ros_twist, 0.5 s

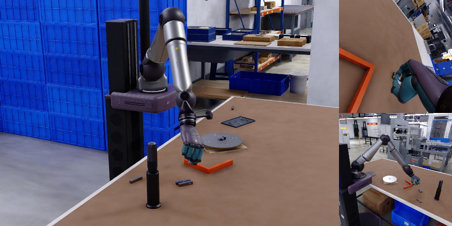R 444 -449 49, -18 -20 -96, 79 -61 -2, 0, tips 18 39 106, 19 52 108, 6 44 70, -10 41 62, -21 40 56. Base. Camera 1031 -1799 682, -42 86 -29, 90 44 -1

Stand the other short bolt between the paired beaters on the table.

twist: {linear: {x: 0.005, y: -0.070, z: -0.022}, angular: {x: -0.06, y: 0.02, z: -0.09}}
gripper: {position: 0.000}
thumb: {thumb_x: 0.000, thumb_y: 0.000, thumb_z: 0.000}
index: {index_x: 0.000, index_y: 0.000, index_z: 0.000}
middle: {middle_x: 0.000, middle_y: 0.000, middle_z: 0.000}
ring: {ring_x: 0.000, ring_y: 0.000, ring_z: 0.000}
little: {little_x: 0.000, little_y: 0.000, little_z: 0.000}
cmd_vel: {linear: {x: 0.000, y: 0.000}, angular: {z: 0.000}}
